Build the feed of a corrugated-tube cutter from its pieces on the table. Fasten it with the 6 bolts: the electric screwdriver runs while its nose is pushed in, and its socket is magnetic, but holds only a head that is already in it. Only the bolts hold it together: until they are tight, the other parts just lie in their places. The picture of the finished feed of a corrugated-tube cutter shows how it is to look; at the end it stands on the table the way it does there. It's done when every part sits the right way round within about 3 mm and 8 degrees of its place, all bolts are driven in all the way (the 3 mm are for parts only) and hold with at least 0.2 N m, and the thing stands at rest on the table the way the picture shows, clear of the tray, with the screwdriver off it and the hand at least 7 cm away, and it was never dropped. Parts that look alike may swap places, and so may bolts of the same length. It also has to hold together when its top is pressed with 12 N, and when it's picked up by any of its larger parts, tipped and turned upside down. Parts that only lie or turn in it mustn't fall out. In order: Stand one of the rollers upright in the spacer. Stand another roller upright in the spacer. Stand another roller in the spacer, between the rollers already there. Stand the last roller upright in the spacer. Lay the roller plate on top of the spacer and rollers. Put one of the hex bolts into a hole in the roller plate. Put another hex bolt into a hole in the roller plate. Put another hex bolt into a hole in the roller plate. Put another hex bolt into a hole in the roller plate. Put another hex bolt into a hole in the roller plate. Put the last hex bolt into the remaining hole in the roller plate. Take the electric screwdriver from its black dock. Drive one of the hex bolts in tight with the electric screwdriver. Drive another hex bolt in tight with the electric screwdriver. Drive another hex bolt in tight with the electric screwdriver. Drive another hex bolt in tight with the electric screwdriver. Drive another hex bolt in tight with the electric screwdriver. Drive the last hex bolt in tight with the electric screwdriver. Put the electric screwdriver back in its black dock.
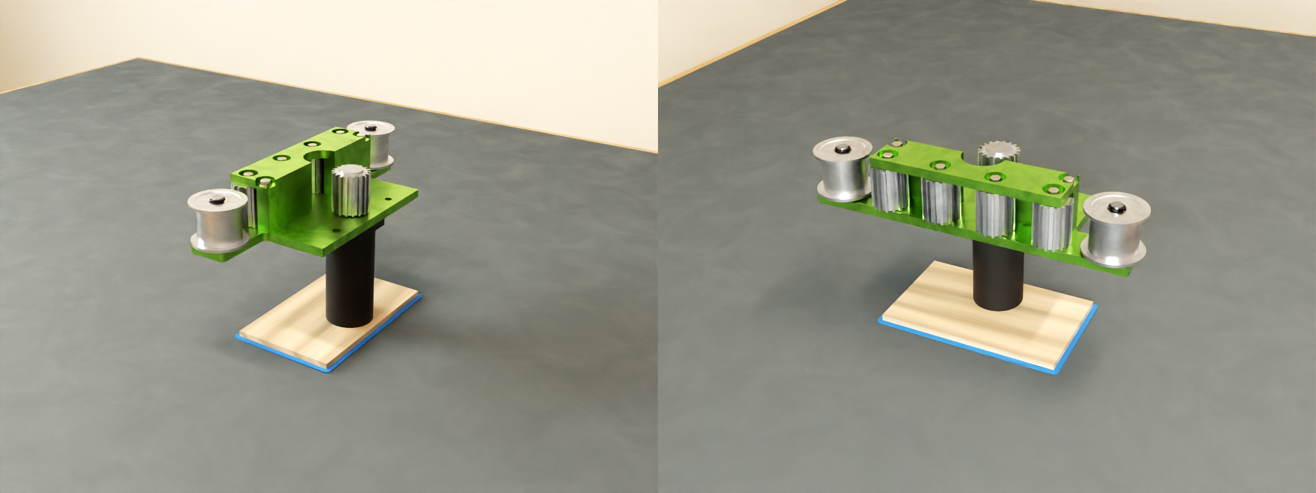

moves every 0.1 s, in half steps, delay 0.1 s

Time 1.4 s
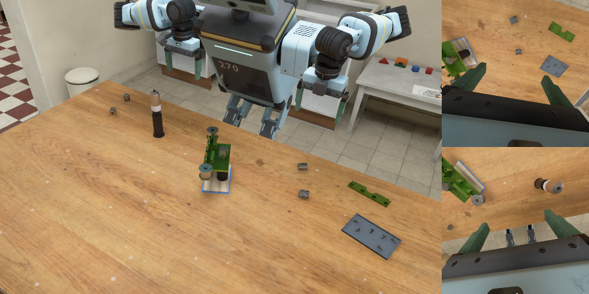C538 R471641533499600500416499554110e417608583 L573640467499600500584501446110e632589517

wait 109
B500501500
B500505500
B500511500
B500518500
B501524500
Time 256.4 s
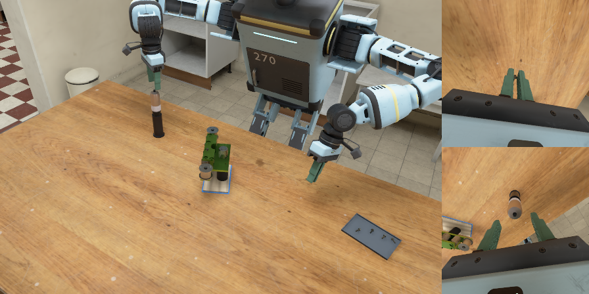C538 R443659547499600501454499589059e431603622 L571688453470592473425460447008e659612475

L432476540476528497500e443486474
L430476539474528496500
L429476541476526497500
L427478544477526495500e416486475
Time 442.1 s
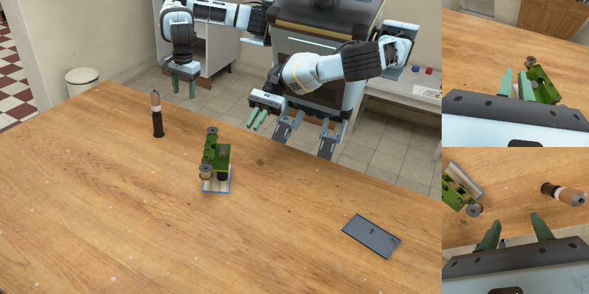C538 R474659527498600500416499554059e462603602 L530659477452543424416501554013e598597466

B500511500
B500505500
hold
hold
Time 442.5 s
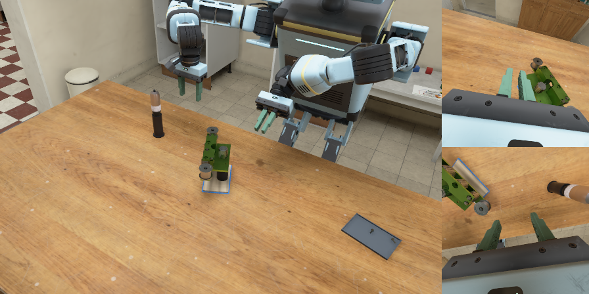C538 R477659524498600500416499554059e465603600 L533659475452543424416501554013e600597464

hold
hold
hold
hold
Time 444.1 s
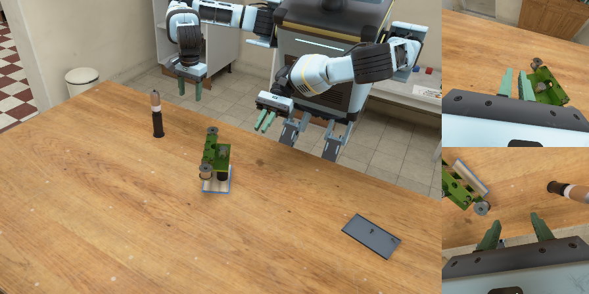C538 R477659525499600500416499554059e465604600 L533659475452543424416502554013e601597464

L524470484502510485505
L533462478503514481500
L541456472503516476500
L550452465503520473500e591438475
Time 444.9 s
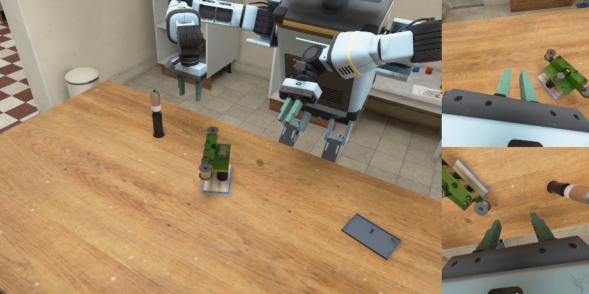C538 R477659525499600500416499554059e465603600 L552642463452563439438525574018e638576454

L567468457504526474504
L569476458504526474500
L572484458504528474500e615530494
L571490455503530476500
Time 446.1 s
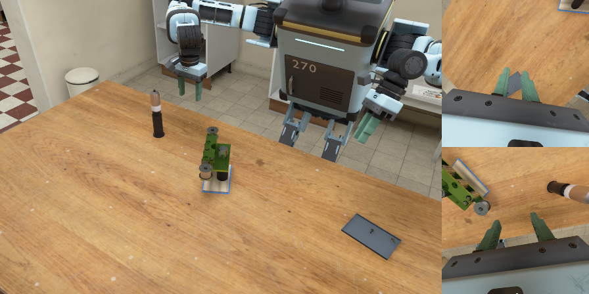C538 R477659525499600500416499554059e465604600 L595640436461589475509530595023e694593457

L560552462505534484500
L555558466507534485500e519522507
L554562468507536488500
L553566469506536490500
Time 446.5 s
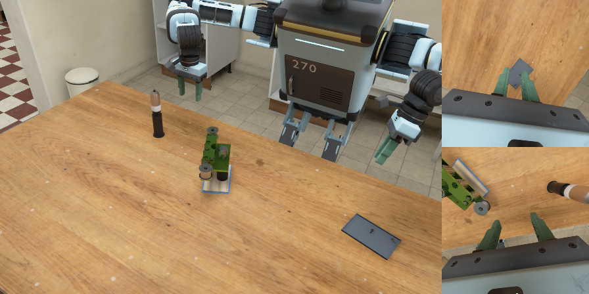C538 R477659525499600500416499554059e465604600 L610653427467594491539522589023e701601459

L549570472508536491500
L544574471508536491500
L539576475510536492500
L533578481510536492500e477512483
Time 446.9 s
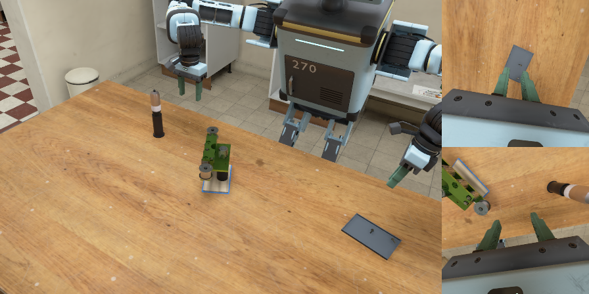C538 R477659525499600500416499554059e465604600 L620668421472596506563513576023e700606457

L528580485510534495500
L527582487509534496500
L526584488511536498500
L521582490511534498500
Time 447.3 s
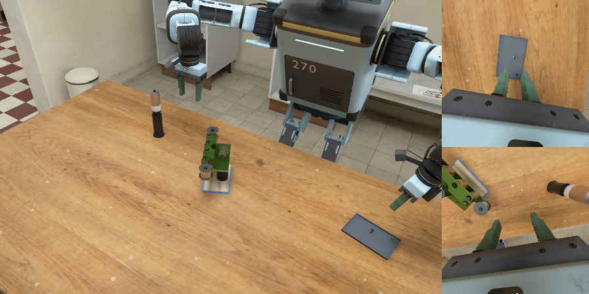C538 R477659525499600500416499554059e465604600 L626684418478596519579506561023e695609454

L517580492510532499500
L515570495510528499500e460528482
L514560497507522500500
L509548496504516500500
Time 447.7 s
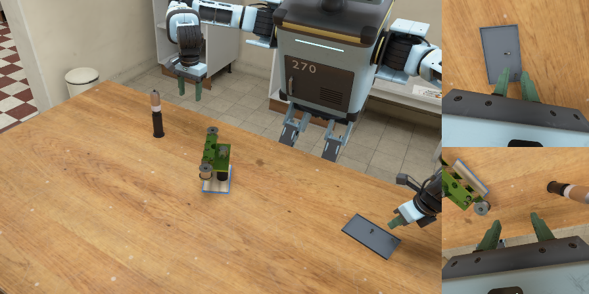C538 R477659525499600500416499554059e464604600 L630702416486594532592501539023e684617449

L507534497504512500500
L504524498
L501514498500502500500
hold
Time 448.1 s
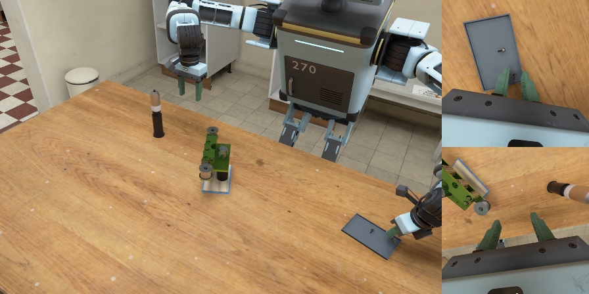C538 R477659525499600500416499554059e465604600 L631709415488593536595500532023e681621448

hold
hold
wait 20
L500502500500500500495
L500504500
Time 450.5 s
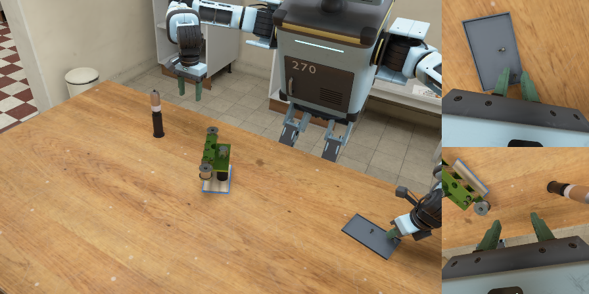C538 R477659525499600500416499554059e465604600 L631710415488593536595500532023e681621448

L502508501500498500496
L501514503
L502516504
L502514501
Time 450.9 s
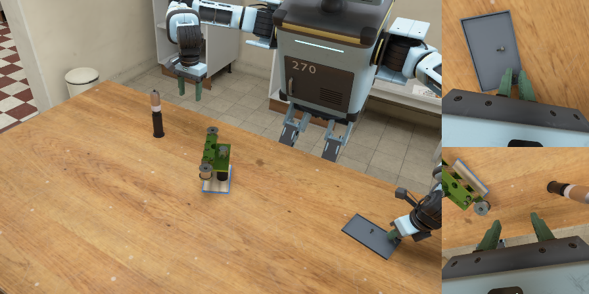C538 R477659525499600500416499554059e465604600 L632711416488593535595500533014e681622448

L500512500
L500508500
L500504500
L500504500
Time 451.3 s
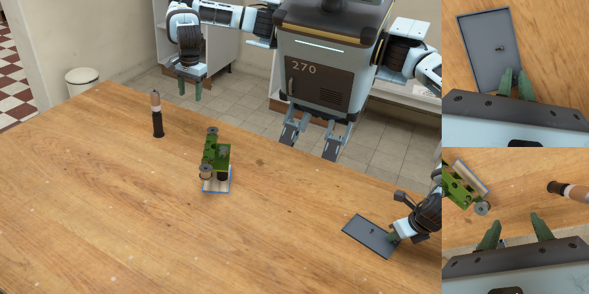C538 R477659525499600500416499554059e465604600 L632714416488593535595500533014e680623448

L500504500500500500486
hold
hold
hold
hold
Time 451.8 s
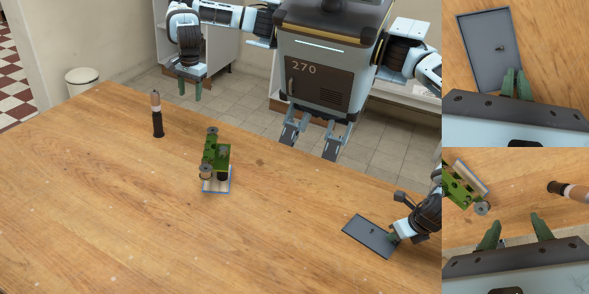C538 R477659525499600500416499554059e465604600 L632714416488593535594500533008e680623448

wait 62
R496500502 L499500502
R489498507 L499496502500498500500
R480496513 L492486505502496501500
R471494520e502496523 L483476508502496504500
R460490527 L469470511503494507500
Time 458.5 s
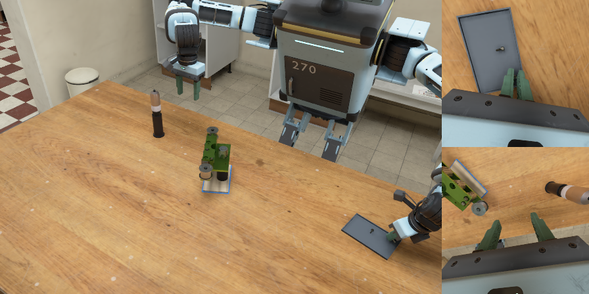C538 R474658527499600500416499554059e465604604 L631712416486592536594501534008e681622448

R447486531 L455466514504490509500
R439486537 L441462522507486511500
R431482542 L429452526508484514500
R429488545 L419452531508482517500e498486499
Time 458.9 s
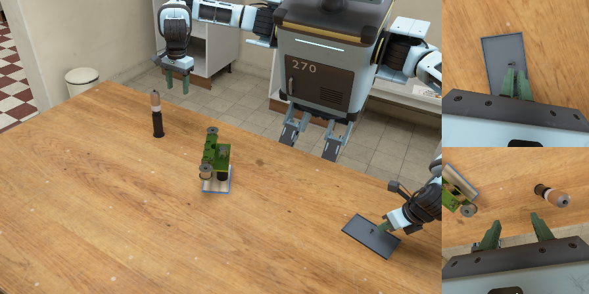C538 R462655534499600500416499554059e466606612 L620704420476590538590506542008e682619448

R432496544 L409456535510480518500
R440504538 L407460536512480519500
R452512531 L404462536512480519500
R463514524 L405462535512482519500e481498493
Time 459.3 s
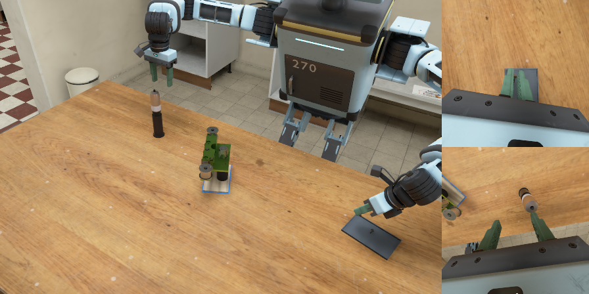C538 R448655543499600500416499554059e467608617 L600694428460583539582514556008e679618447

R474516519 L402464535512482519500
R483516513500502500500 L403466533512482519500
R492512505 L402468535514482519500
R497510501 L402472535514482519500e464508494
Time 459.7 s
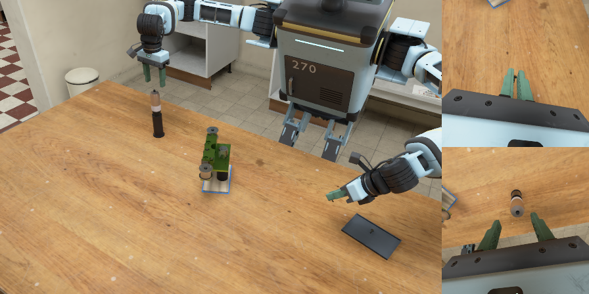C538 R443658546499600500416499554059e468609619 L579687435444572539571519568008e673619445

L404472536514482519500
L404470536514482519500
L405476537516484520500
L404472536516484520500
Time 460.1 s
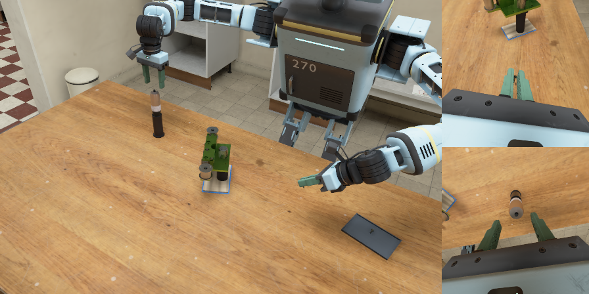C538 R443659546499600500416499554059e468609619 L560681442431561539561519577008e667621444

L407474536514484519500e453520496
L407474536516484520500
L407476536516486520500
L405476535516486520500
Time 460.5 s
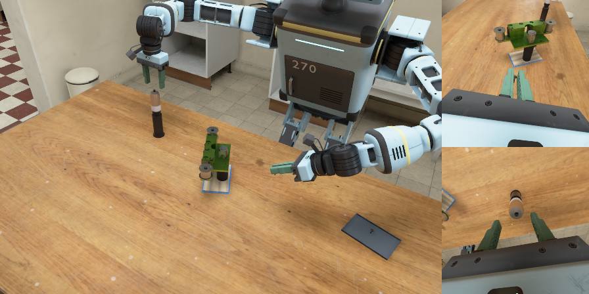C538 R443659546499600500416499554059e468609619 L537675451418544536547516587008e653629444

L405482535517486518500
L404486536519486519500
R500500500 L404488536518488521500
L406494533516488520500
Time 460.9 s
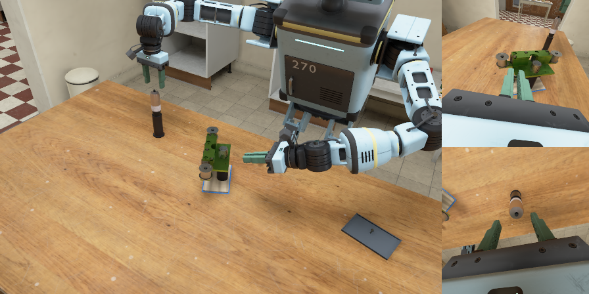C538 R443659546499600500416499554059e468609619 L516671459410527533537510593008e639640448

L410500531517488518500
L421506528515490517500
L433512524512492515500
L449514517508494510500
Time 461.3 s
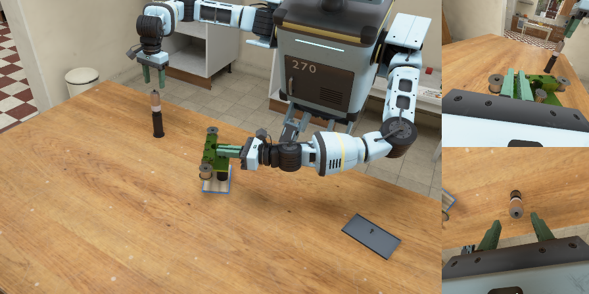C538 R443659546499600500416499554059e468609619 L498671465405512528529503596008e624654459

L464516513507496507500
L479514508504496505500
L491512504
L497506501e496500507
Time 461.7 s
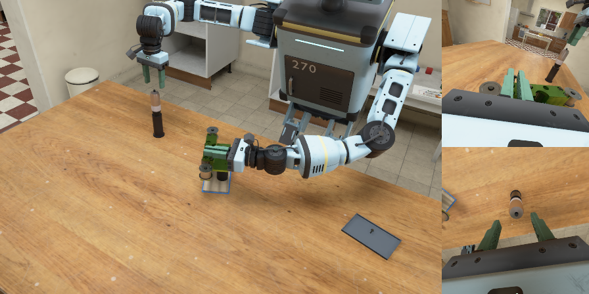C538 R443659546499600500416499554059e468609619 L490674468404506526526500597008e619659465

hold
hold
L499504502502500501500
hold
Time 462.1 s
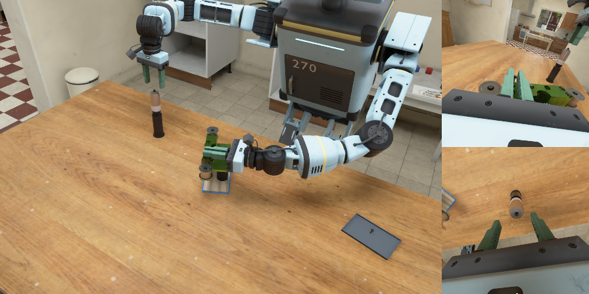C538 R443659546499600500416499554059e468609619 L490674467403506525525500597008e619659466

hold
hold
hold
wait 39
L502496501
